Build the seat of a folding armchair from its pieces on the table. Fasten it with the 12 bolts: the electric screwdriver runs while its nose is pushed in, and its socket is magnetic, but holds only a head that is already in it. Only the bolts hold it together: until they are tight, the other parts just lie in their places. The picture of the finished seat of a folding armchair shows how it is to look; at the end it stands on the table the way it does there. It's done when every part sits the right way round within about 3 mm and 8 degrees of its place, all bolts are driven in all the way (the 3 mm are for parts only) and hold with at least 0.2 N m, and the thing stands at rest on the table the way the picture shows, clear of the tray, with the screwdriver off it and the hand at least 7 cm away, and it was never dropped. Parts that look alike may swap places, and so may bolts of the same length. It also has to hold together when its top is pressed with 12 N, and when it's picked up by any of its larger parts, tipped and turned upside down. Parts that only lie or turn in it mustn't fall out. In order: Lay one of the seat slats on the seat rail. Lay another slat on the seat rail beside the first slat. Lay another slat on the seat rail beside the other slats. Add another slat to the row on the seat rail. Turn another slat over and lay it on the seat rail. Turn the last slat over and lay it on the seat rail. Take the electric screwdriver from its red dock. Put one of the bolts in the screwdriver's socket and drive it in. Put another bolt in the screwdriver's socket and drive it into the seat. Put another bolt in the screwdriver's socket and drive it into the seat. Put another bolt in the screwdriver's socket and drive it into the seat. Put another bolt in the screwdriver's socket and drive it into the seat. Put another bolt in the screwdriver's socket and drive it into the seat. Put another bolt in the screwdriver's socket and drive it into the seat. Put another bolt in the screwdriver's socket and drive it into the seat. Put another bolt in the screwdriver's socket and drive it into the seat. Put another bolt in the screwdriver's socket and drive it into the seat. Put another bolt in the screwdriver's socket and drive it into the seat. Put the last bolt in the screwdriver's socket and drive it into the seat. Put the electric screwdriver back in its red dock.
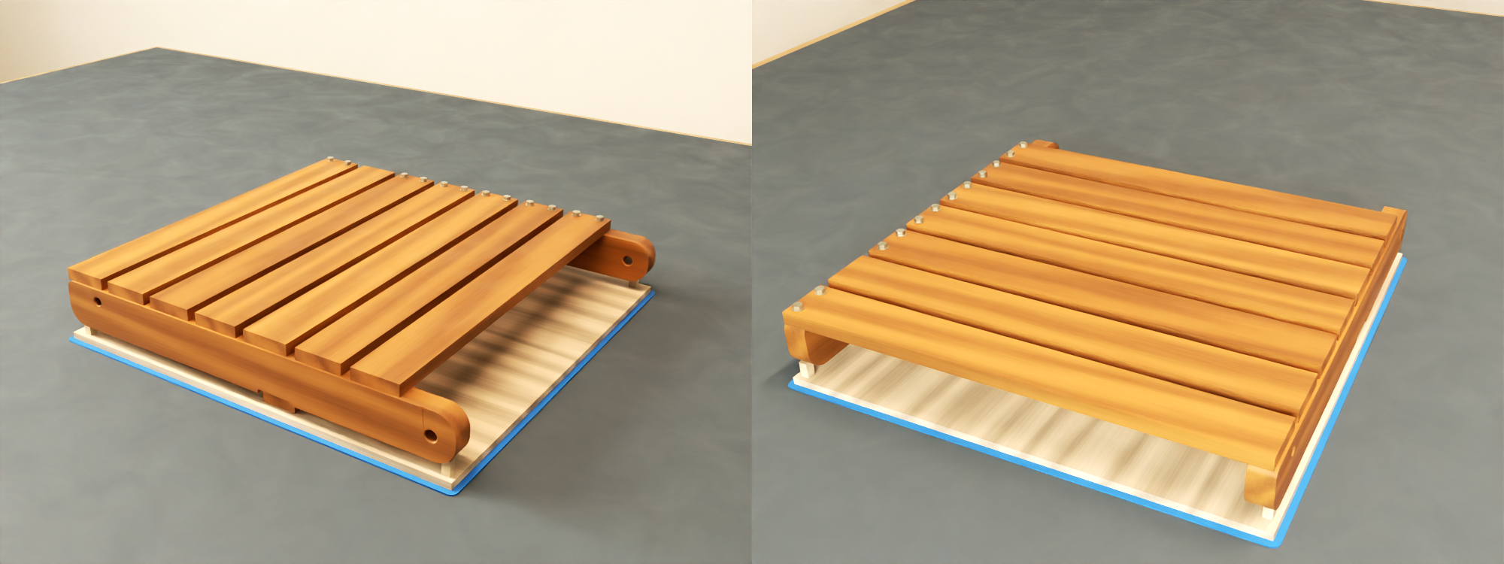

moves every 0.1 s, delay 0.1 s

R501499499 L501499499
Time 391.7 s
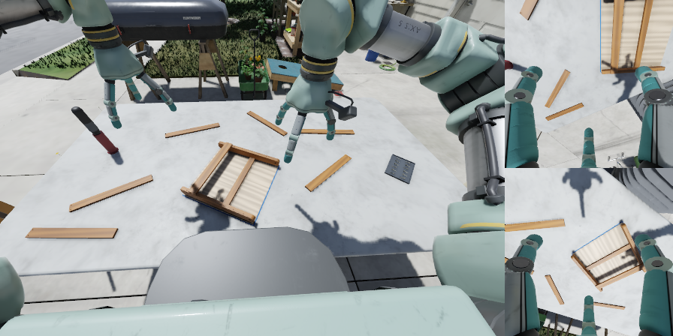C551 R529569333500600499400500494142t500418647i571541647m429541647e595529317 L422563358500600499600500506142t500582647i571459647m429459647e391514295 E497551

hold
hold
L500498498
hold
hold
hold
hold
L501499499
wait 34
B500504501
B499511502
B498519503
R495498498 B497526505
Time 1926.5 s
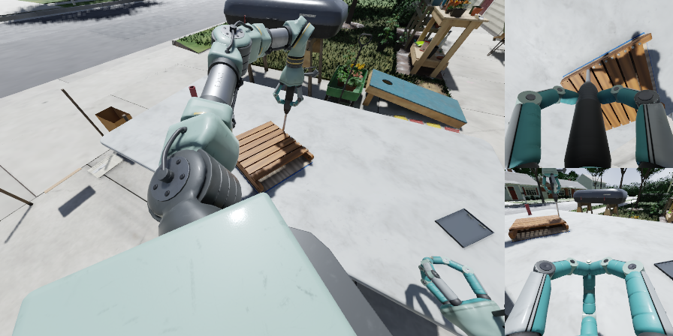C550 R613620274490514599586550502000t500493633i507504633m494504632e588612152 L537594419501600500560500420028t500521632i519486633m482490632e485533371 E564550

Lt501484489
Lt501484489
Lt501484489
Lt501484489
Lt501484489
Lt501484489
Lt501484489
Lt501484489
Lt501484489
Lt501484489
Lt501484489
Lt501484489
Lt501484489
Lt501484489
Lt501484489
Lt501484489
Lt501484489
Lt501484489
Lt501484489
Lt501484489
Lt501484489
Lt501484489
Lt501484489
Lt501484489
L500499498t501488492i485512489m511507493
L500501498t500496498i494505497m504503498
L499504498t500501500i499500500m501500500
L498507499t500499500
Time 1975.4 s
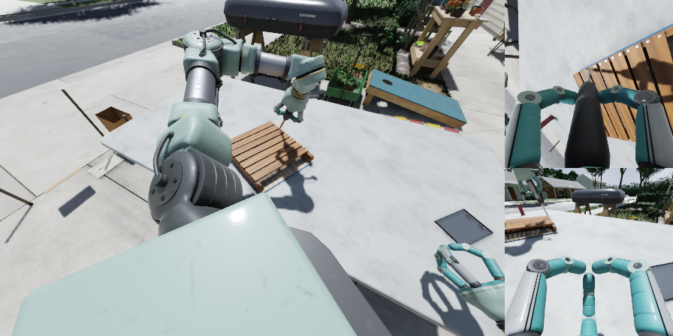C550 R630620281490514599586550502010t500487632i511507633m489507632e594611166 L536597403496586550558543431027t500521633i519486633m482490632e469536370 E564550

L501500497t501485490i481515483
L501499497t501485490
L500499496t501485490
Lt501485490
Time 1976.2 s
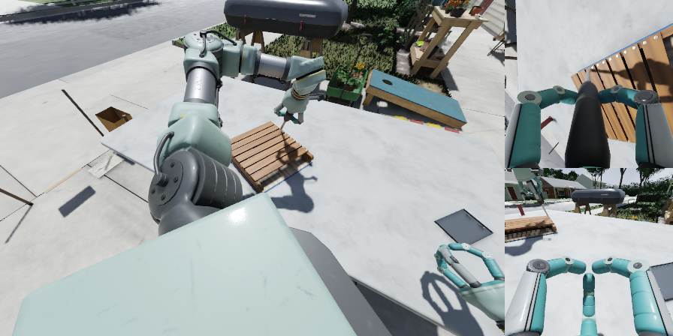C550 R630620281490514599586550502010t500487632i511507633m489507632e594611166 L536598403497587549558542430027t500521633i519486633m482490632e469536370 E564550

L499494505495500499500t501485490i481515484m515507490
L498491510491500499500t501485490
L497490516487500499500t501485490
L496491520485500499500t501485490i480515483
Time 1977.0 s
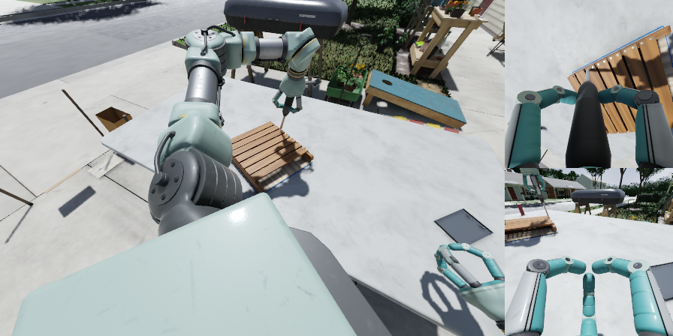C550 R630620282490514599586550502010t500487632i511507633m489507632e594611167 L535594414499597524559520422028t500521633i519486632m482490632e471535371 E564550

L497496523485500498500t501484490i480515483
L498494519488500498500t501484490
L499494511493500499500
Lt501485490m515508490
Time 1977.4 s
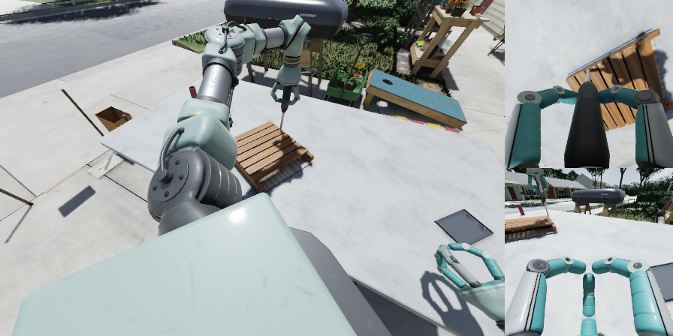C550 R630620281490514599586550502010t500487632i511507633m489507632e594611166 L534593422502600502559501420027t500521633i519486633m482490632e483534370 E564550

Lt501485490
Lt501485490i481515483
Lt501485490i480515483
Lt501485490
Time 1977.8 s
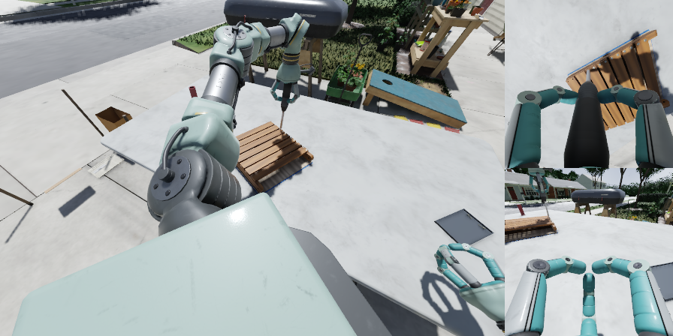C550 R630620281490514599586550502010t500487632i511507633m489507632e594611166 L534593424502600500559499420027t500521633i519486633m482490632e486534370 E564550

Lt501485490
Lt501485490
Lt501485490
Lt501485490
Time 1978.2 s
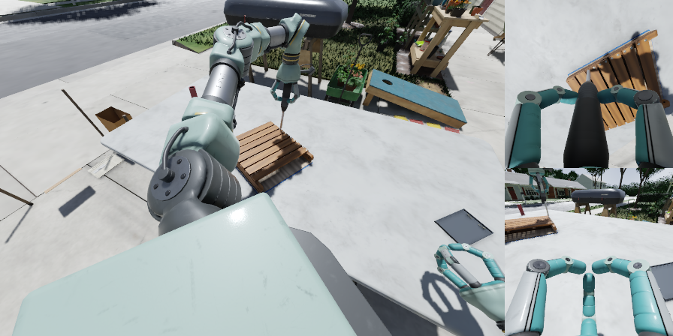C550 R630620281490514599586550502010t500487632i511507633m489507632e594611166 L534593424502600500559499420027t500521633i519486633m482490632e486534370 E564550

L498498498t501485490
L498499498t501485490
L499500498501500500500t501485490
L500501498t501485490
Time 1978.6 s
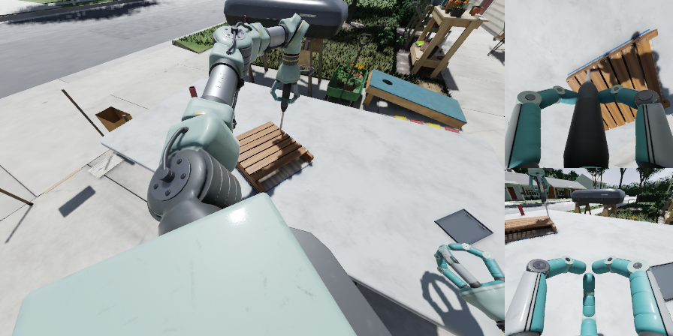C550 R630620281490514599586550502010t500487632i511507633m489507632e594611166 L534593424502600500559499420027t500521633i519486633m482490632e486534370 E564550

L500501497t501485490
L499502497t501485490
L499497498t501484490i480516482m516508490
Lt501484490
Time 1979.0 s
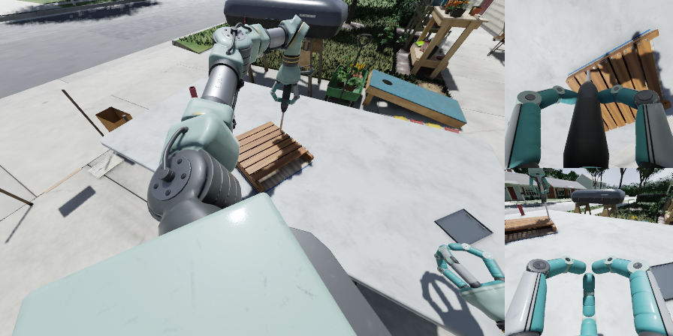C550 R630620281490514599586550502010t500487632i511507633m489507632e594611166 L534594424502600501559500420028t500521633i519486633m482490632e486534371 E564550

L499497499t501484490
Lt501484489
hold
Lt501484490i480515483
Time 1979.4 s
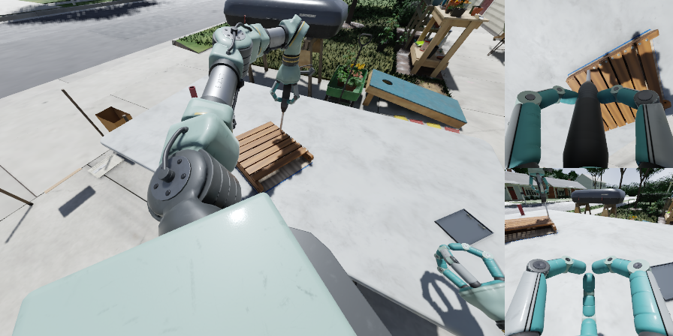C550 R630620281490514599586550502010t500487632i511507633m489507632e594611166 L534594424501600501559500420028t500521633i519486633m482490632e486534370 E564550

Lt501484490
Lt501485490m515508490
Lt501485490
Lt501485490
Lt501485490
Lt501485490
Lt501485490
Lt501485490
Lt501485490
Lt501485490
Lt501485490
Lt501485490
Lt501485490
Lt501485490
Lt501485490
Lt501485490
Lt501485490
Lt501485490
Lt501485490
Lt501485490
Lt501485490
Lt501485490
L499498498t501487492i483513487m512507492
Lt500495498i493505496m505503498
Lt500501500i501500500m499500500
Lt500502500i502499500m498499500
Lt500502500i502499500
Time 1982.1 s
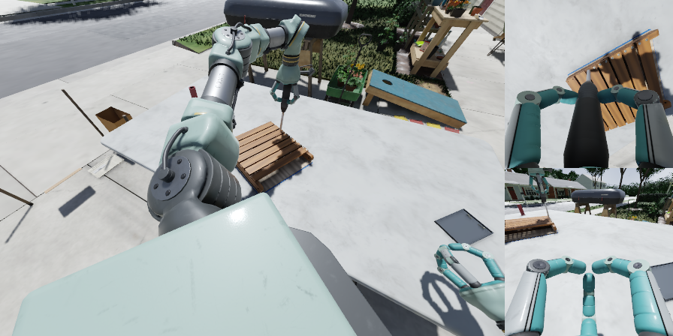C550 R630620281490514599586550502010t500487632i511507633m489507632e594611166 L534594424502600501559500420029t500522633i519486633m482490633e486534371 E564550

Lm499499500
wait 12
L499499498
L499500498
L499501498
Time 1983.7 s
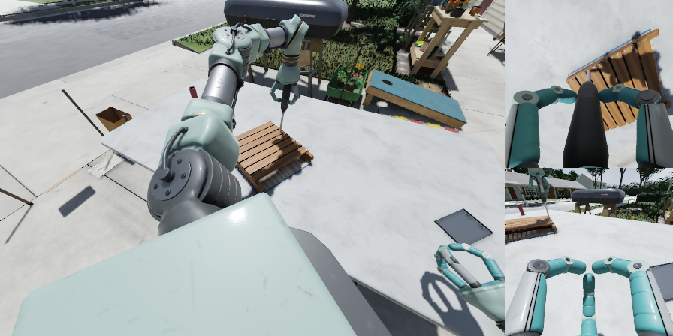C550 R630620281490514599586550502010t500487632i511507633m489507632e594611166 L534594424502600501559500420033t500524633i521485633m480489632e485534371 E564550

hold
L499501498
L499501498
L499501498
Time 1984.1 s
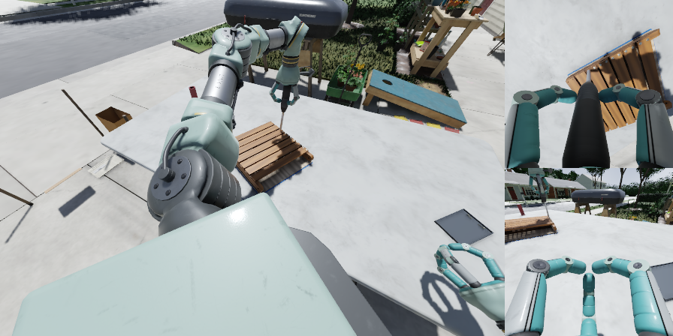C550 R630620281490514599586550502010t500487632i511507633m489507632e594611166 L534595424502600501559500420033t500524633i521485633m480489632e485535371 E564550

L500501498
L499498498
hold
hold
